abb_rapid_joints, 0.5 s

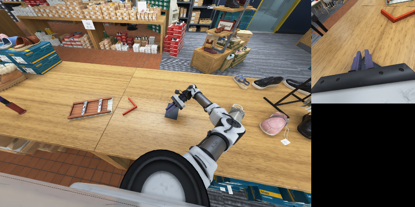R joints 52 76 -100 71 -46 93 70, 713 -7 73, -47 69 -56, 82 57 1, 11. Torso joints 665. Base. Head 9 50. Camera 246 12 692, 64 10 -77, 16 -99 0
MoveAbsJ [52.2,75.9,-100.3,70.7,-45.9,92.6,70.2], vmax, fine, tool0;
g_MoveTo 11.1;
Set_torso [664.7];
Set_base [0.0,0.0,0.0];
Set_head [9.0,49.9];

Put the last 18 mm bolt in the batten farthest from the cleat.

MoveAbsJ [52.5,76.1,-100.4,69.4,-46.0,93.8,69.1], vmax, fine, tool0;
Set_base [0.0,0.2,0.0];
